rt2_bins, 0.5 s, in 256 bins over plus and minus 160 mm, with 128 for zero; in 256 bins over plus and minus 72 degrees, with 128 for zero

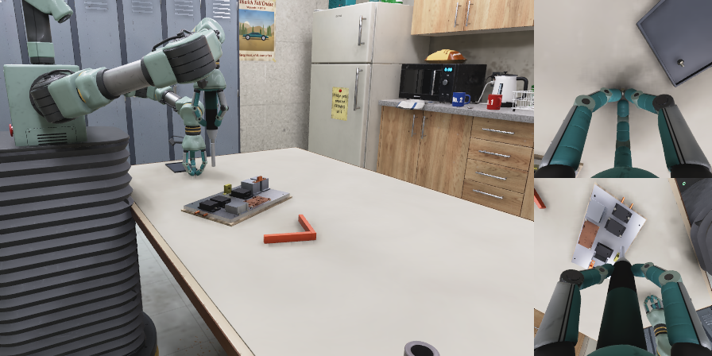R 435 -231 261, 1 0 -100, -40 91 -1, 27, tips 0 -23 146, 18 11 146, -18 10 146. L 504 129 15, 0 0 -100, 19 98 0, 7, tips 0 12 147, 10 -6 147, -10 -6 147. Base. Camera -12 -1334 421, 48 83 -27, 87 -50 1

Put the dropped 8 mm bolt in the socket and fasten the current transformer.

0 128 128 128 128 128 128 233 128 128 128 128 128 128 128 128 128 128 128 128 128 128 128 255 128 119 125 118 134 124 138 134 123 128 128 128
